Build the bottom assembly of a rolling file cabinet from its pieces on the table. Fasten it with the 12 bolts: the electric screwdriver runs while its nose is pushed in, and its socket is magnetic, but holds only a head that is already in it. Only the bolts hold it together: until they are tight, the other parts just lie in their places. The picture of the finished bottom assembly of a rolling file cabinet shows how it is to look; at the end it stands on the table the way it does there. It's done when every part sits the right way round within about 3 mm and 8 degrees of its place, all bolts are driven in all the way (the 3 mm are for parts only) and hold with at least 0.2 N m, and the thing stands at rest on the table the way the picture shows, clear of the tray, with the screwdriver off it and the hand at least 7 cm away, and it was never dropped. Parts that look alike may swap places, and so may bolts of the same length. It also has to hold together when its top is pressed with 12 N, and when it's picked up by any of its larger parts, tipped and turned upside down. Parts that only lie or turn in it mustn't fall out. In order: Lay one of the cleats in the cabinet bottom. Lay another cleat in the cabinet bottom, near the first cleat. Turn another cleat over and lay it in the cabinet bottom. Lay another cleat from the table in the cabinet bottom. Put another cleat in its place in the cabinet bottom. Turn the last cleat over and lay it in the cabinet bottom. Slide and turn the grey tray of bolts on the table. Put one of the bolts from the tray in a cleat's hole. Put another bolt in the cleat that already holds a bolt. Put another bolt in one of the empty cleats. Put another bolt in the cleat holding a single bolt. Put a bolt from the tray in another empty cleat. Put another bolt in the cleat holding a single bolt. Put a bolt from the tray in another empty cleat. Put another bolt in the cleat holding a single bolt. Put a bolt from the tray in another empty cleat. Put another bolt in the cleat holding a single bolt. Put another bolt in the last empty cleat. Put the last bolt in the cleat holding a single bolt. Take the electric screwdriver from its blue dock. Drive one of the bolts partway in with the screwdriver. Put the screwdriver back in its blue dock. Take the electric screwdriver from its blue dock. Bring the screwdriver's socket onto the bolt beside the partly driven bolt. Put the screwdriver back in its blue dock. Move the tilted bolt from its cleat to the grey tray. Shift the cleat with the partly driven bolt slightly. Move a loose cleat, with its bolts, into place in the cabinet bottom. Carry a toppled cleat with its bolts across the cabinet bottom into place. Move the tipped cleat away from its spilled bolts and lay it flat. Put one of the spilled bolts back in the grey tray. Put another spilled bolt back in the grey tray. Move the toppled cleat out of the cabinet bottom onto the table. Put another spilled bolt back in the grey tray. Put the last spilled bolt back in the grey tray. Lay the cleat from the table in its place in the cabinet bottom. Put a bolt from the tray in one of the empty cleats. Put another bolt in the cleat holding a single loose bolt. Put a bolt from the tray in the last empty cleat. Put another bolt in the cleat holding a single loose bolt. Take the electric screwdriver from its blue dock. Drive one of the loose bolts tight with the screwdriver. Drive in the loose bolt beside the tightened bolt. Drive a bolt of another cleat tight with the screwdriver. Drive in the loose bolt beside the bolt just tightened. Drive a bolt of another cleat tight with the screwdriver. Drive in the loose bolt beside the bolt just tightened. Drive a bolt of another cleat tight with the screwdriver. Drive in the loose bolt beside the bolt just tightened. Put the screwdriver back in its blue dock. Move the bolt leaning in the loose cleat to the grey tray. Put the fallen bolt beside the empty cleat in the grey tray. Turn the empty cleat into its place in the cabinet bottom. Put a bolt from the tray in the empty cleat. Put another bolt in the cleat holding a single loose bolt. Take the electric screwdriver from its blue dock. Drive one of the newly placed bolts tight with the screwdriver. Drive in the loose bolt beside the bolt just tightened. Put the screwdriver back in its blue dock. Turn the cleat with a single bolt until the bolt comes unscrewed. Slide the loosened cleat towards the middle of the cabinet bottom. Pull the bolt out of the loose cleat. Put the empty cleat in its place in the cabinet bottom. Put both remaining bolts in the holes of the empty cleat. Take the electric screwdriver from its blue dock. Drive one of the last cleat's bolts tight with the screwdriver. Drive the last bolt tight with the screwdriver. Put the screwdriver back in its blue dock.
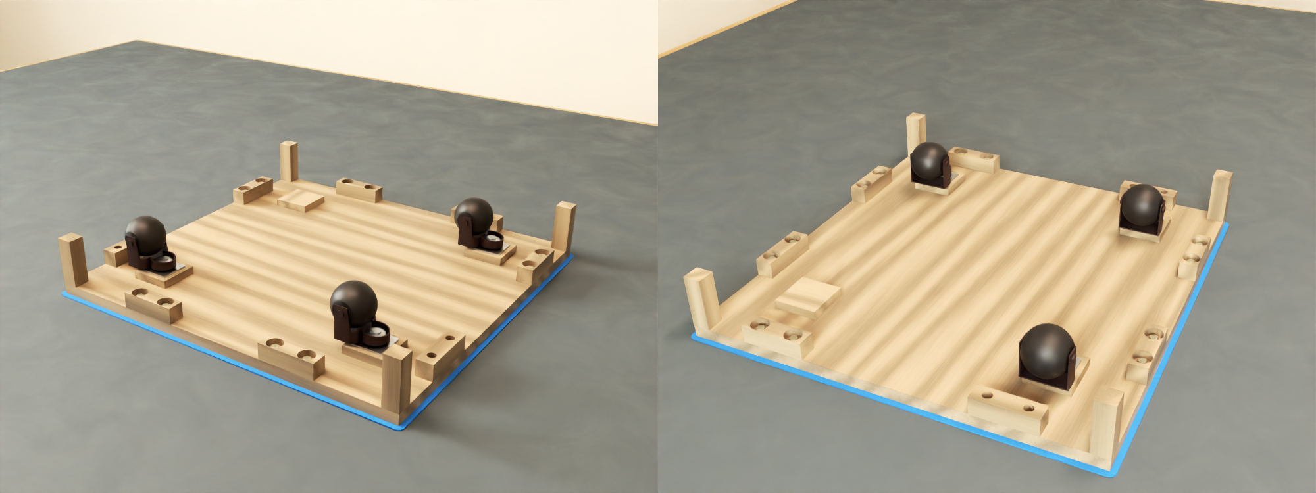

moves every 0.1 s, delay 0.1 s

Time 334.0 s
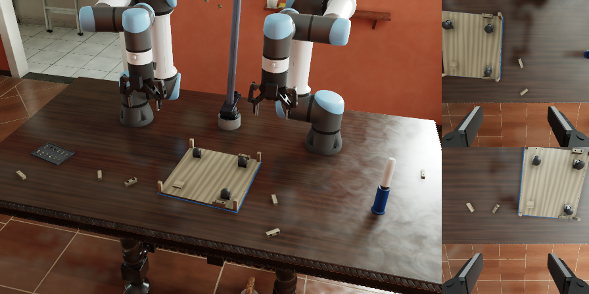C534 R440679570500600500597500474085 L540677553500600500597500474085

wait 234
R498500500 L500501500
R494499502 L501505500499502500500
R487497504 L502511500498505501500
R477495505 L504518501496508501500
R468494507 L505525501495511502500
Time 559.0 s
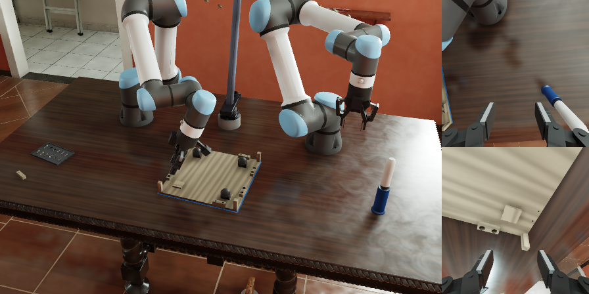C534 R453742578460591498504500400062 L612701579500600500594501466055

R447499509500492503500
R447500508499492503500
R447501508499493502500
R448500506500493502500
R448500504500492502500
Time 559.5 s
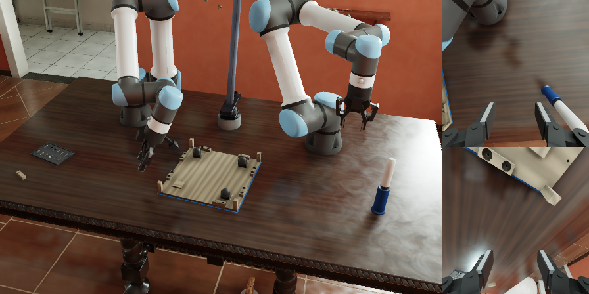C534 R424742582458590492518500402062 L612701579500600500594501466055

R447501505500492502500
R448500506499493503500
R448499506499493503500
R448499506499492502500
R448499506499492502500
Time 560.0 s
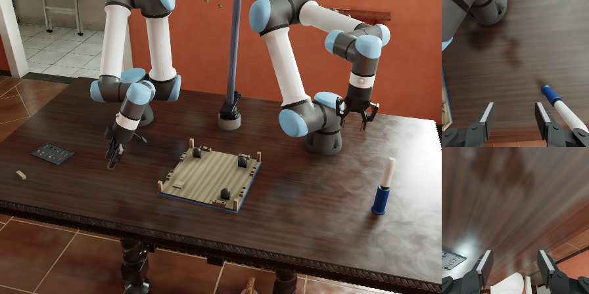C534 R396742586457589485533500405062 L612701579500600500594501466055

R446499507499493502500
R446500508499493502500
R447500508499492503500
R447500507499492503500
R448499506499493502500
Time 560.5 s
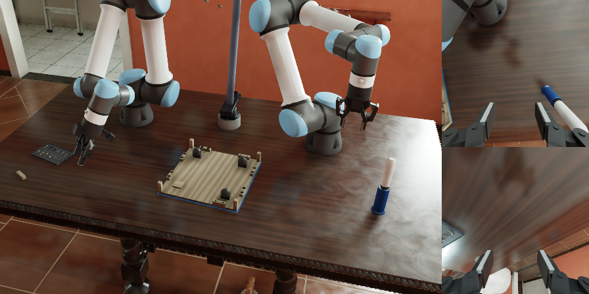C534 R367742590457587477546500411062 L612701579500600500594501466055

R448499506499493502500
R447499506499493502500
R447500507499493502500
R448501508499492502500
R450503509499492502500
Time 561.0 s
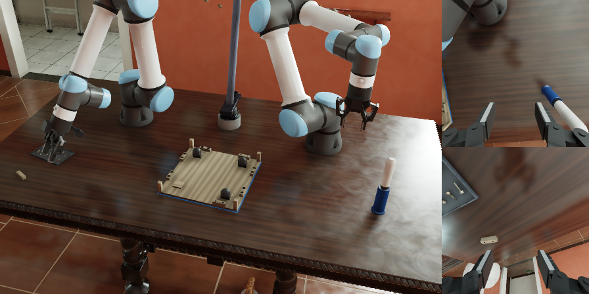C534 R338742594458586470559500419062 L612701579500600500594501466055

R451506509499493502500
R457514506499493501500
R465521504499493501500
R474526503499494502500
R483525501498495502500
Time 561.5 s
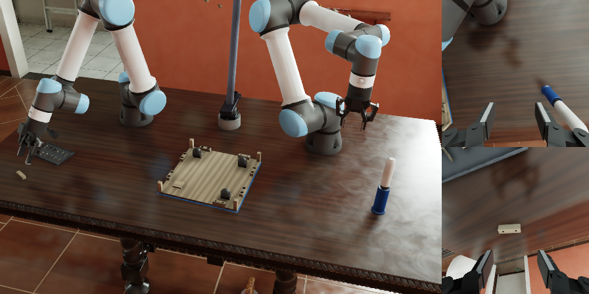C534 R317750597461585463569500428062 L612701579500600500594500466055

R490521500499496501500
R495515501
R499508501
R500503500499500500500
hold
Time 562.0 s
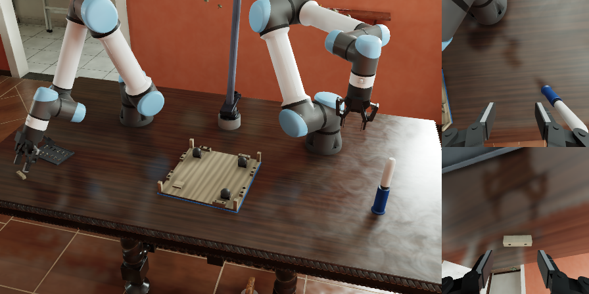C534 R314757598462584461572500430062 L612701579500600500594500466055

hold
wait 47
R500502500500499500500
R501505499500498500500
R501509499500498500500
R501510499
